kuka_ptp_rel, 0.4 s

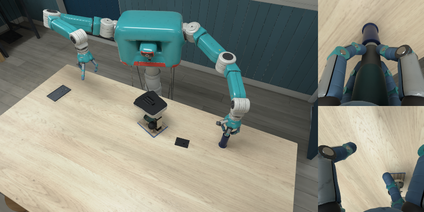R joints 92 94 -75 131 -70 88 147, 329 -332 302, 0 -1 -100, 0 100 -1, 61, tips 0 -37 124, 96 0 109, 0 38 123, -96 0 109. L joints 71 53 -65 37 -91 85 -113, 584 490 140, -1 -3 -100, -34 -94 3, 27, tips 0 20 124, 19 0 124, 0 -21 124, -21 0 124. Torso joints 446. Base. Camera 1287 197 1079, -67 -8 -74, -10 99 -1

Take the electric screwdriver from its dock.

R: GRIP(63.7)
R: SET_thumb({thumb_x 0.0, thumb_y -3.2, thumb_z 0.8})
R: SET_middle({middle_x 0.0, middle_y 3.7, middle_z 0.3})
L: GRIP(7.6)
L: SET_thumb({thumb_x 0.0, thumb_y -25.5, thumb_z -15.6})
L: SET_index({index_x -32.8, index_y 0.0, index_z -24.9})
L: SET_middle({middle_x 0.0, middle_y 31.0, middle_z -22.5})
L: SET_ring({ring_x 30.2, ring_y 0.0, ring_z -22.5})
